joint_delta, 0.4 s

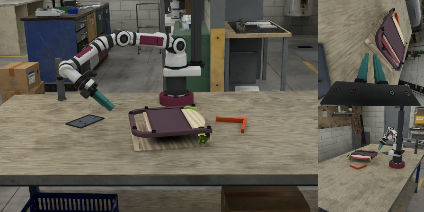R joints 54 72 45 -13 125 -64, 348 -272 89, 9 74 -66, 59 49 64, 13. Camera 2108 45 635, -95 -6 -29, -5 100 -3

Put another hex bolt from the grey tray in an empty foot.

R506490495481450359500
